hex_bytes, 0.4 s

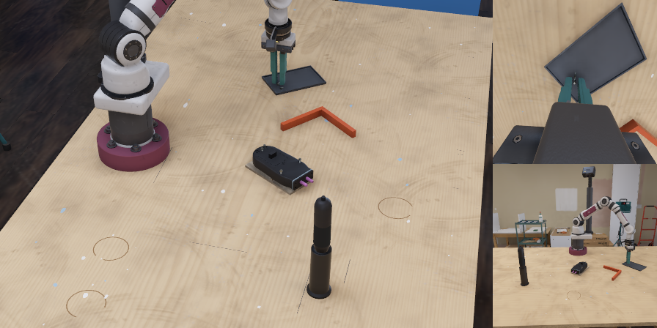R 75 1139 1877, 2 100 4, 94 -1 -34, 10. Camera 1160, -1 60 80, 100 1 0

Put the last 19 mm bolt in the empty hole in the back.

80380382F804819800FFB
